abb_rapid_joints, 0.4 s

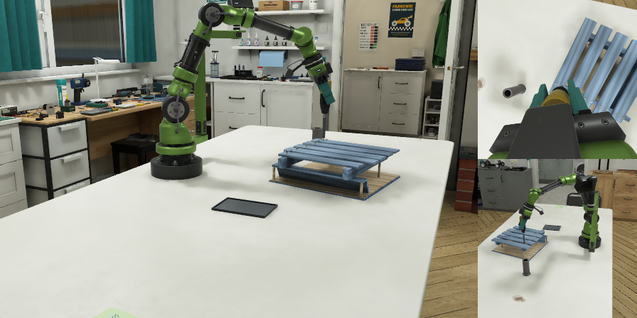R joints -36 18 1 90 -22 56 1, 423 291 235, 38 17 -91, 42 -91 1, 41. Camera 847 -1303 430, -42 88 -24, 90 43 0
MoveAbsJ [-35.7,17.6,1.1,90.4,-22.0,55.8,1.0], vmax, fine, tool0;
g_MoveTo 40.7;

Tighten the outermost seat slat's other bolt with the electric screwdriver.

MoveAbsJ [-35.8,17.9,1.1,90.7,-21.9,55.1,1.4], vmax, fine, tool0;
g_MoveTo 20.0;
